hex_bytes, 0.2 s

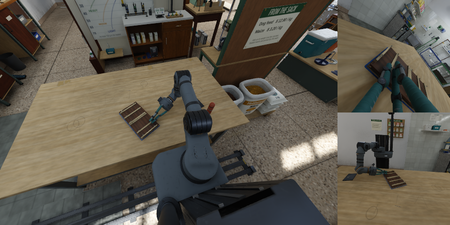R -130 736 426, -66 29 -69, -20 -96 -21, 14. Base. Camera 778, 0 83 56, 100 0 0

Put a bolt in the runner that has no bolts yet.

8008097FD800800800DFB800800800
